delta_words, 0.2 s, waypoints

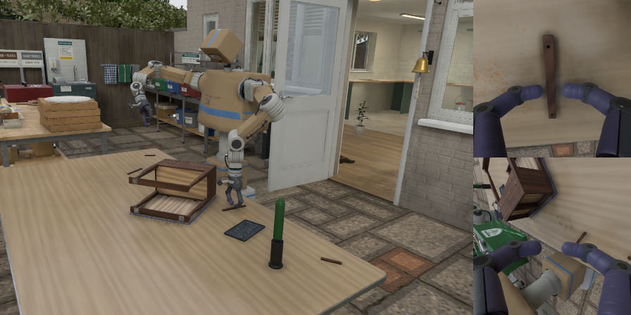R -450 373 1892, 42 71 -57, -42 71 57, 22, tips 0 -20 130, 0 19 131. L 12 644 1458, 0 100 0, -50 0 86, 21, tips 0 19 130, 0 -18 130. Base. Camera 654, 1 28 96, 100 -4 0

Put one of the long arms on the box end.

R right 0 close 1t500500501i500499500 L right 3 down 8 near 1 tipaway 0 open 1t500500500i500499500
